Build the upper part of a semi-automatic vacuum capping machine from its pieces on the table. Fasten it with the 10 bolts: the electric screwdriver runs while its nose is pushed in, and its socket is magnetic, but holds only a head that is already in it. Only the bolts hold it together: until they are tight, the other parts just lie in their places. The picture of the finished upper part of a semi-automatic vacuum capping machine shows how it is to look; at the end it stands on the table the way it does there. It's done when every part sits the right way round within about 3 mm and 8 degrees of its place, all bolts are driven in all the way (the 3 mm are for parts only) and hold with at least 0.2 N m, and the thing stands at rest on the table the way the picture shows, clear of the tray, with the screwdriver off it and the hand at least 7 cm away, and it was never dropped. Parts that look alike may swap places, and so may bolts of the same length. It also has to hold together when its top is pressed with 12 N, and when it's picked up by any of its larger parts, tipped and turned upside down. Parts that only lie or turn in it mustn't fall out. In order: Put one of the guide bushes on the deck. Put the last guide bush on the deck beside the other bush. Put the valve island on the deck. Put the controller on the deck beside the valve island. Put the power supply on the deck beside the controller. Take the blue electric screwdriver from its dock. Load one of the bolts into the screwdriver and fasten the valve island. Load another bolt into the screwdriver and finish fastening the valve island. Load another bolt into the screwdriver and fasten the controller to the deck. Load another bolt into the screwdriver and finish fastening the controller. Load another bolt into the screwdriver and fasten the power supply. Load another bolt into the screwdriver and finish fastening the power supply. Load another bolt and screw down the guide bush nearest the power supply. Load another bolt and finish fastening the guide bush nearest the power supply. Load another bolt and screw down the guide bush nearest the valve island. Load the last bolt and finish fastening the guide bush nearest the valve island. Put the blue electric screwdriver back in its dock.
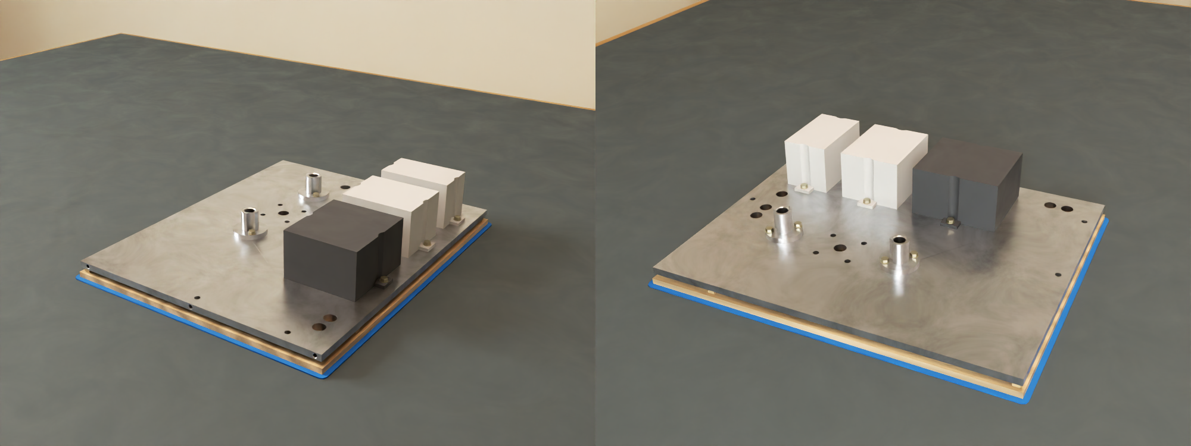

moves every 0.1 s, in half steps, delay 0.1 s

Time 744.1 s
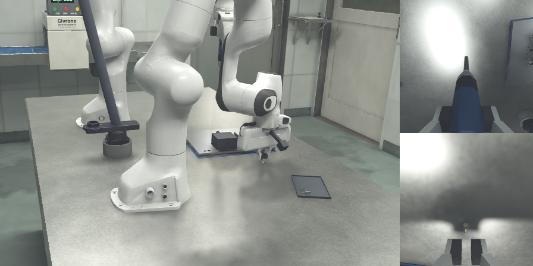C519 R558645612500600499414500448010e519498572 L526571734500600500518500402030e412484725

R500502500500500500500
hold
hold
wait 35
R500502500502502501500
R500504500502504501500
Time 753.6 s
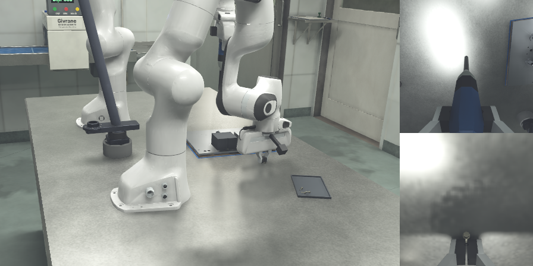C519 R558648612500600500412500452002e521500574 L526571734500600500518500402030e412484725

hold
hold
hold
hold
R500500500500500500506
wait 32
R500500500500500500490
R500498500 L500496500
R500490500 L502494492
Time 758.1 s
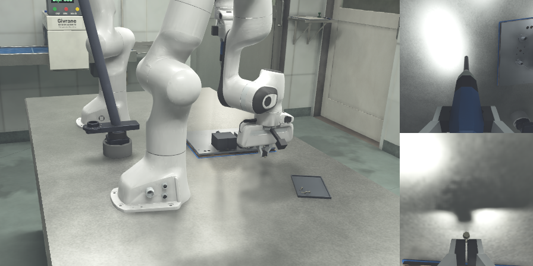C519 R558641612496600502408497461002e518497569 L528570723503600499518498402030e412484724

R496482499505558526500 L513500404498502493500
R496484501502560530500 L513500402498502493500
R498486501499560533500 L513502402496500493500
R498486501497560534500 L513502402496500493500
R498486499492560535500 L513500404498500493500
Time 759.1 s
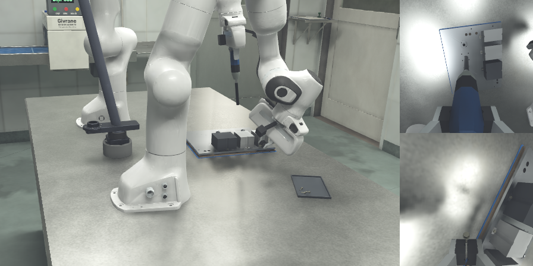C519 R557633612451585521442450564002e521495561 L535571670515599495517492402030e421483714

R498484499478550542500 L511502401496500493500
R499486498473548544500 L511502401496500493500
R498486499471544544500 L511502401496502493500
R498486499470542546500 L513500402496502493500
R498484499468540547500 L513500404498500493500
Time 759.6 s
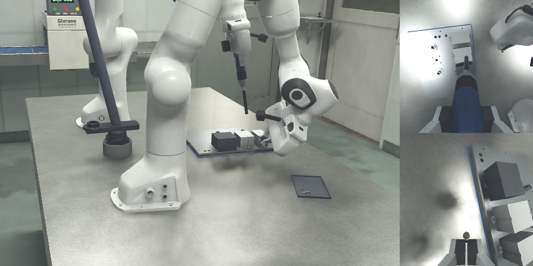C519 R556629612432568530498458591002e526499560 L538572644521597492517488402030e429485705

R499486498466536547500 L513500404498500493500
R499486498467532545500 L512502412496500493500
R498488499470526539500 L511506424496500493500
R500492500479518529500 L510510443
R498496499487510517500 L509512467
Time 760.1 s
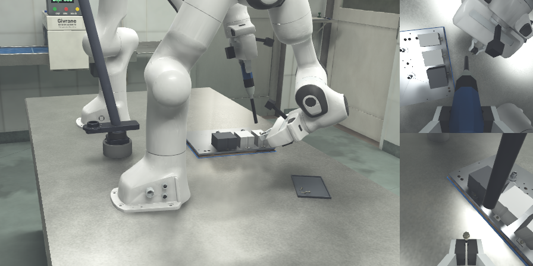C519 R556625611419548535537494593002e532504559 L541573620526596490516485402030e438489695

R499498498493504509500 L508510488499500498500e504506485
L503506497
L501502498
L502500501
hold
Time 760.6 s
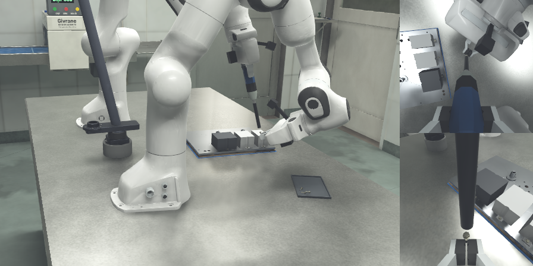C519 R555624611418545535540500592002e534505559 L543576617527596490516485403030e440490692

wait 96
L500500500
hold
L501504498
L502506499
L502506499
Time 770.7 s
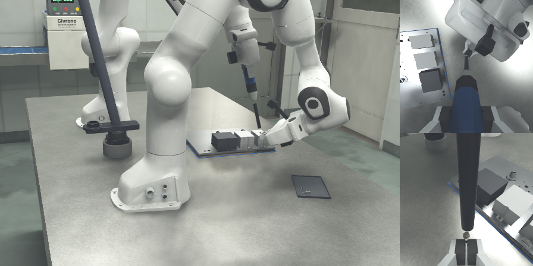C519 R555624611418545535540500592002e534505559 L543576617527596490516485403030e441491691

L502502499
L501502498
L500504500
L500506500
L502504501
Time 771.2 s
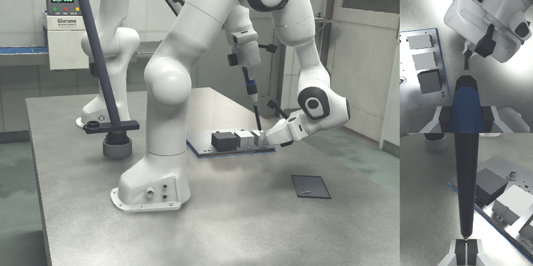C519 R555624611418545535540500592002e534505559 L543578616527596490516485402030e442491691

L502502501
L500500500
hold
hold
L501500498502510499500
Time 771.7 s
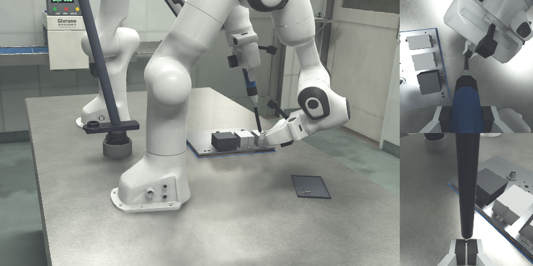C519 R555624611418545535540500592002e534505559 L543579616527596490516485402030e442491690

L501500498505524497500
L501500498507532496500
L502500499509534496500
L502500501510536494500
L501500502508536494500
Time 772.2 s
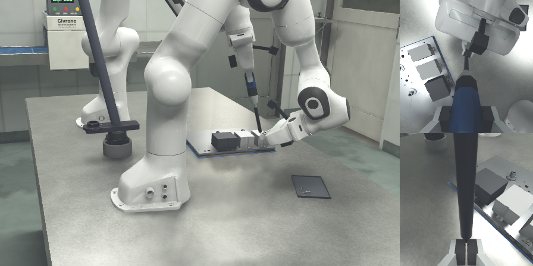C519 R555625611418545535540500592002e534505559 L544579616527596489491492401030e442491690

L500500500508534494500
L500500500509534496500
L500500500509534496500
L500500500507534496500
R502498501 L500500500510534494500
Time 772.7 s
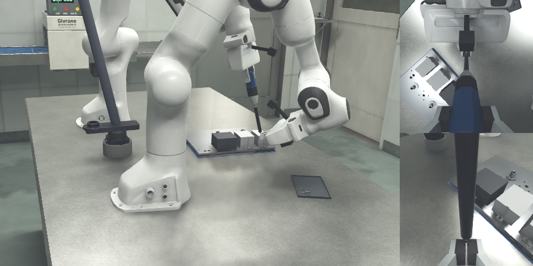C519 R555625611418545535540500592002e534505559 L544579616527596488458500409030e443491691

L500500500510534494500
R500500500 L502500501507534496500
L500498500509534496500
L501498498509534496500
L501498498510534494500
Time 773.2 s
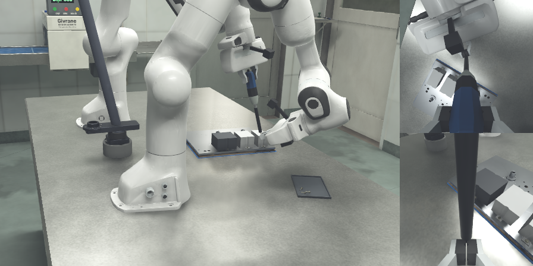C519 R555624611418545535540500592001e534505559 L544579616527596488431510429030e443491692

L500498500505524495500
hold
hold
L500498500500500500500
hold
hold
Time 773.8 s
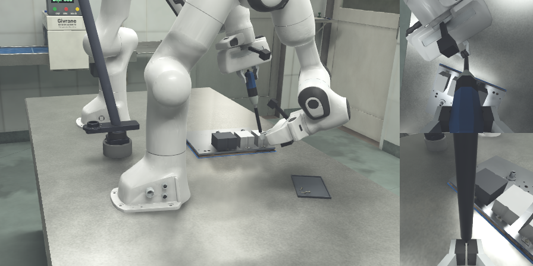C519 R556624611418545535540500592002e534505559 L544579616526596488421514440030e443491692

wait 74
R500500500500500500514
R500500500500500500509
hold
hold
hold
hold
R502500499
R509500496
R517500492502500499500
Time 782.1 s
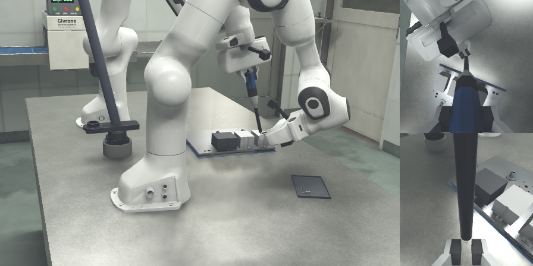C519 R556624611418545535540500592011e534505559 L544579616527596488421514440030e443491692

R523500486508496494500 L499494502
R524502482516488486500 L500492506
R521504477530478475500 L500490521499500502500
R518508472541470464500 L502494538501500504500
R515510469547464457500 L506498560502502507500
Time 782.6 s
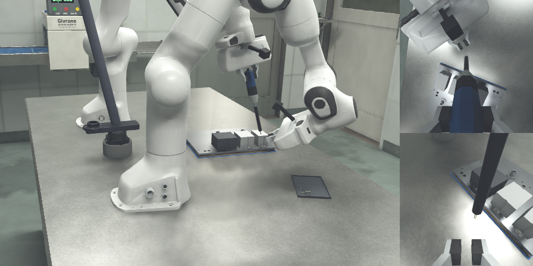C519 R561625607420549534530484594011e535505558 L543578618526596488421513440030e443491693

R513510468550458456500 L509504579503500511500
R513510468548454455500 L512508591503500511500
R513510468545452457500 L513508593503500511500
R513510468545450459500 L511510594505500512500
R514510466543448458500 L512506597503500511500
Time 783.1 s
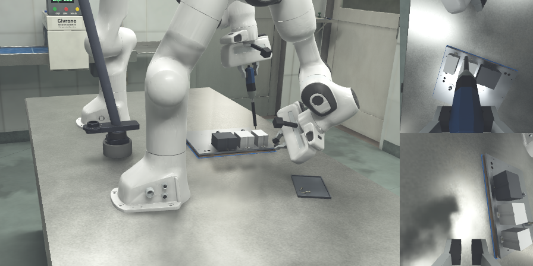C519 R565628599430564530478440577011e531501554 L546580639517598489420508441030e440489699

R513510468541446458500 L512508597503500511500
R513510468539444459500 L513508595503498511500
R513510468536442462500 L513508593505498512500
R514510466534440462500 L512508591505500512500
R516510467533438464500 L507518579503500511500
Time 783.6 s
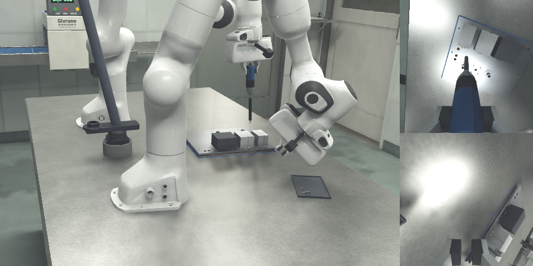C519 R569630590443578525426438525011e526498551 L549582665506600493419501441030e441488704

R513510468531436465500 L504528561502500509500
R514510466527434464500 L499542533
R513510468524434465500 L498546508501500502500
R515508469524432467500 L493540494
R515508469521430469500 L494528492
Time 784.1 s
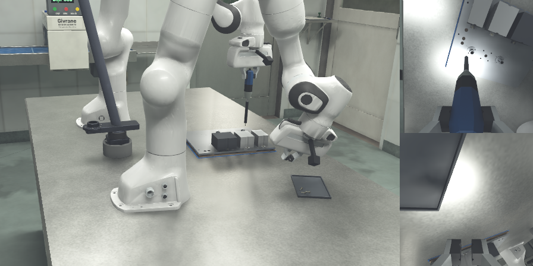C519 R573633581458589518415469458011e523495548 L550591678499600494419496441030e445489705

R514510466517430469500 L498514493
R511510468514428471500 L499506496
R513510468512428472500
R515510469510426474500
R513510468507426475500
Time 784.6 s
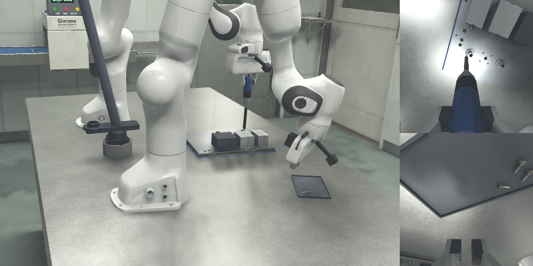C519 R577636572477597510465501406011e521494544 L549596676499600494419496441030e446490704

R513510468505426474500
R513510468501426475500
R515510469498426477500
R512514472497434482500
R509518476497448487500
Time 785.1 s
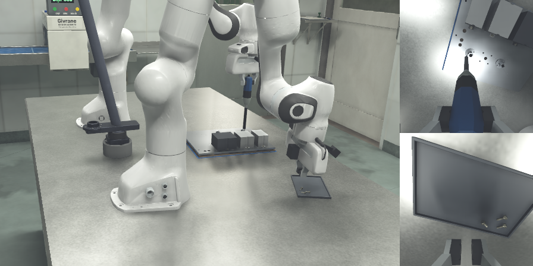C519 R580638564493600503530505405011e522495542 L549596676499600494419496441030e446490704

R506524485498468491500
R504526493499486496500
R501522498499496498500
R501512498
R500504500500500500500
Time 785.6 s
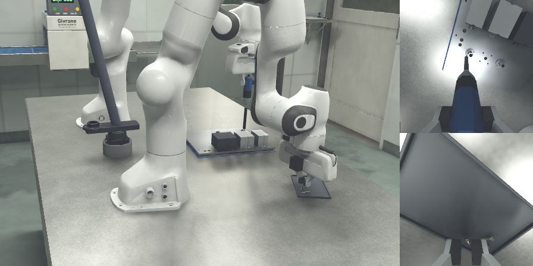C519 R582644560500600500555500417011e527498541 L549596676499600494419496441030e446490704

hold
hold
hold
hold
hold
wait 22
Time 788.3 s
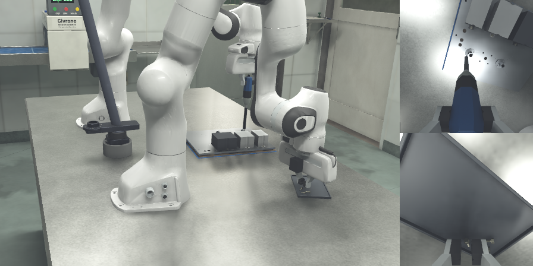C519 R582645560500600500555500417011e528499541 L549596676499600494419496441030e446490704

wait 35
L501500498
R500502500
L499502498
R500504500 L499502498
R500504500 L499504498
R500506500 L500502500
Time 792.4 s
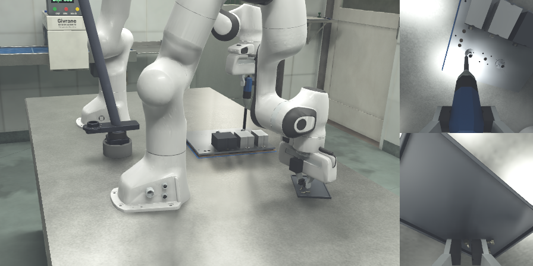C519 R582645560500600500555500417011e528499541 L549596676499600494419496441030e447490704

R500504500
R500506500
R500506500
hold
R500502500
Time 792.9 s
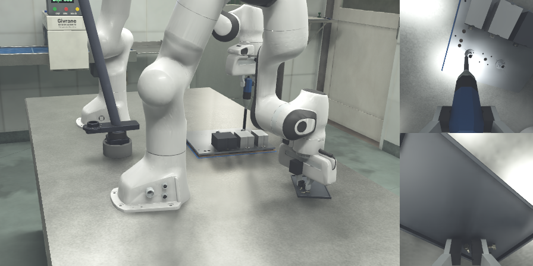C519 R582647560500600500555500417011e529500541 L549597676499600494419496441030e447490704

R500502500 L501500498
R500504500
R500502500 L502500501
hold
L499498502
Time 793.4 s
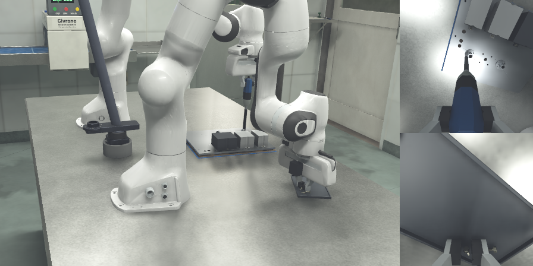C519 R582647560500600500555500417011e530500541 L549597676499600495419496441030e447491704

L498498501
L498498499
L499500498
L501500496
hold
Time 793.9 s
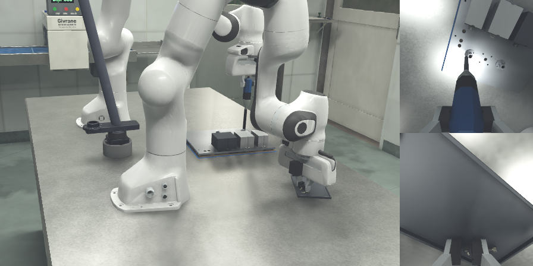C519 R582647560500600500555500417011e530500541 L549597676499600494419496441030e447490704

L502498501
L499498502
L499500502
hold
hold
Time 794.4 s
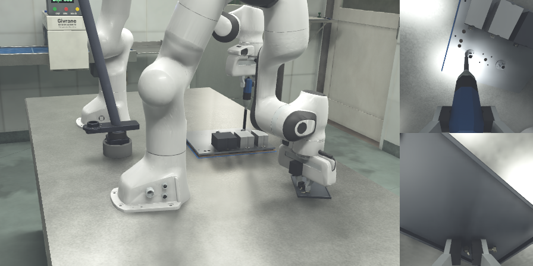C519 R582647560500600500555500417011e530500541 L549597676499600494419496441030e447491704

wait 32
R500500500500500500497
hold
hold
R500500500500500500497
hold
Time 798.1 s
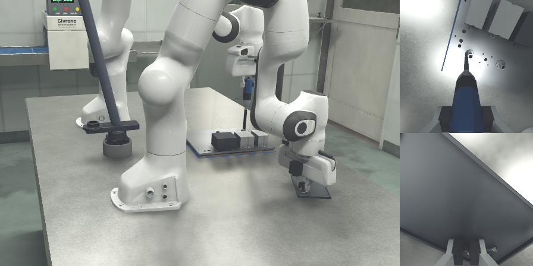C519 R582647560500600500555500417006e530500541 L549598676499600494419496441030e447491704

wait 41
L500500500
R504498501 L500502500
R510498503 L500504500
R515498506 L500504500
R517498507 L500504500
R519498507 L500504500
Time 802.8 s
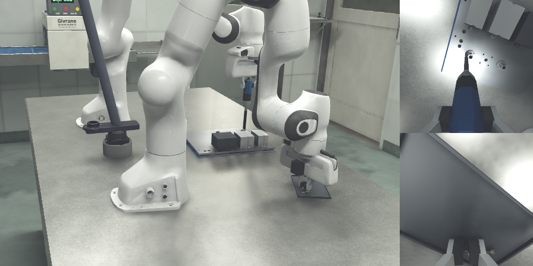C519 R583647561500600500555500417006e530501541 L549599676499600494419496441030e448491704

R519500507 L500506500
R520500510 L500508500
R519500507 L500510500
R517500507 L500512500
R510502503
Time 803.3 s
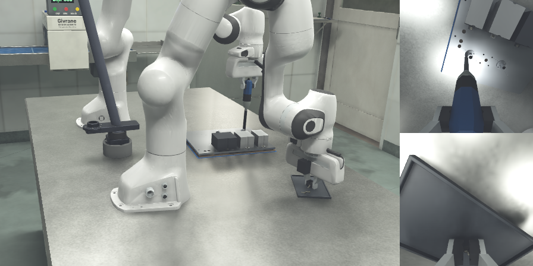C519 R589647563500600500555500417006e532502541 L549599676499600494419496441030e448491704

R504502501500500500505 L498510499
hold
hold
hold
hold
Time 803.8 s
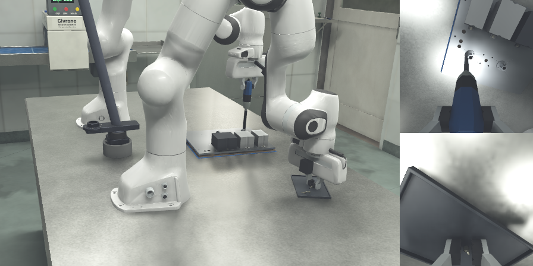C519 R590647564500600500555500417011e533503541 L549599676499600494419496441030e448491703

hold
hold
hold
L498510499
hold
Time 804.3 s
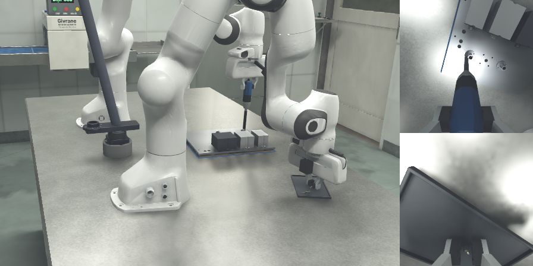C519 R590647564500600500555500417011e533503541 L549600676499600494419496441030e449491703

hold
hold
L499508502
hold
hold
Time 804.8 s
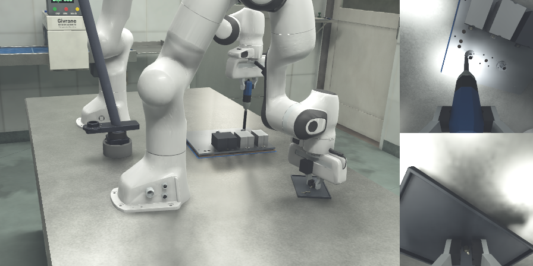C519 R590647564500600500555500417011e533503541 L549600676499600494419496441030e449491703

hold
L498510499
hold
hold
L500508500
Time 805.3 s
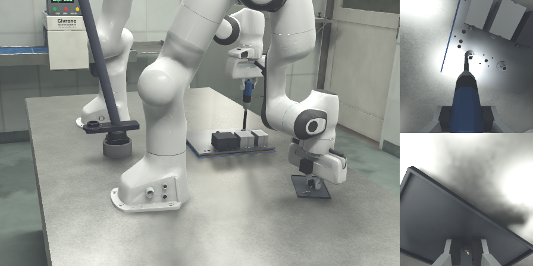C519 R590647564500600500555500417011e533503541 L549600676499600494419496441030e449491703

hold
hold
hold
hold
hold
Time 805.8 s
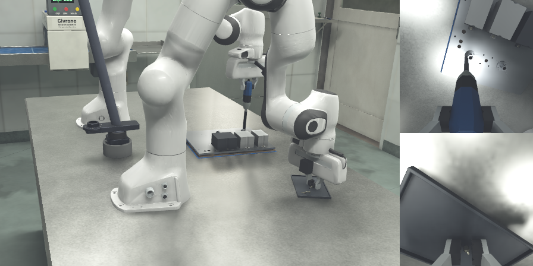C519 R590647564500600500555500417011e533503541 L549600676498600494419495441030e449491703

hold
hold
L498510499
hold
hold
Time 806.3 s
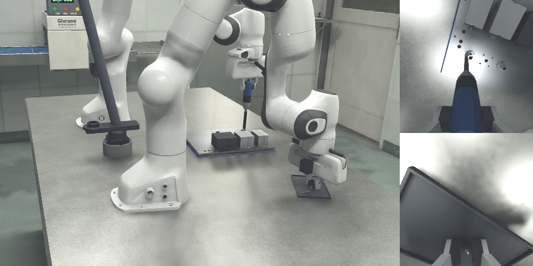C519 R590647564500600500555500417011e533503541 L549600676499600494419496441030e449491703

hold
hold
hold
hold
hold
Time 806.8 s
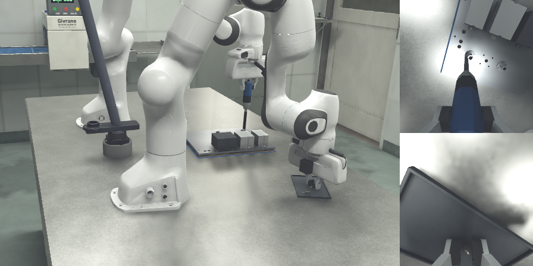C519 R590647564500600500555500417011e533503541 L549600676499600494419496441030e449491703

hold
hold
hold
hold
hold
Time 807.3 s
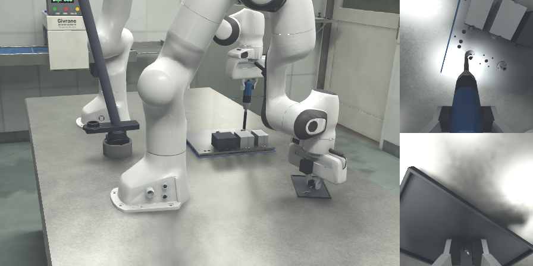C519 R590647564500600500555500417011e533503541 L549600676499600494419496441030e449491703

hold
hold
hold
hold
hold
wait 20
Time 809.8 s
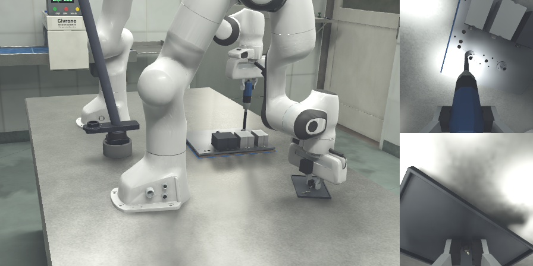C519 R590647564500600500555500417011e533503541 L549600676499600494419496441030e449491703

hold
hold
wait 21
R500500500500498500500
R500500500500494500500
R498500499500490500500
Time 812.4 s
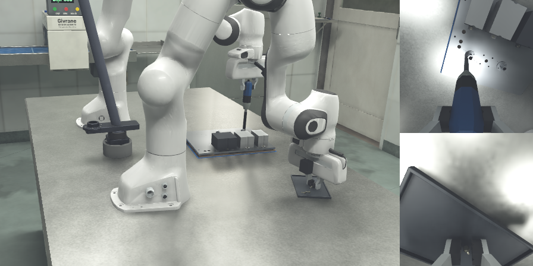C519 R590647564500600500556500417011e533503541 L549600676499600494419496441030e449491703

R496500499500482500500
R493500496500480500500
R488502492500488500500
R486502490500496500500
R489502489
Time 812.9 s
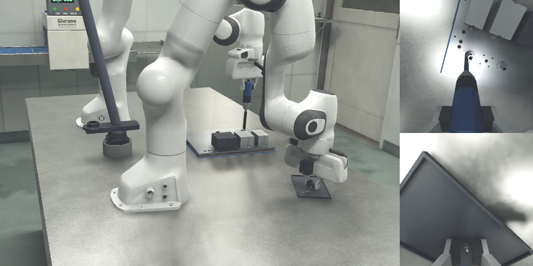C519 R588647563500600500566500425011e532502540 L549600676499600494419496441030e449491703

R493500490
R494500492
R497500495
hold
hold
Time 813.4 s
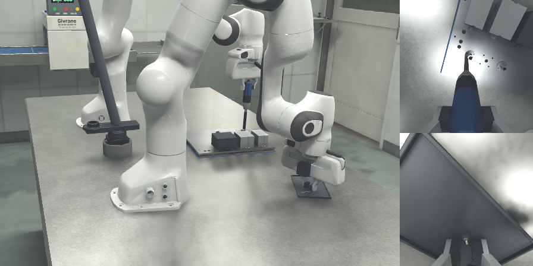C519 R586647561500600500566500425011e532502539 L549600676499600494419496441030e449491703

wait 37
R500500500500500500497
hold
hold
R500500500500500500506
hold
R500500500500500500506
hold
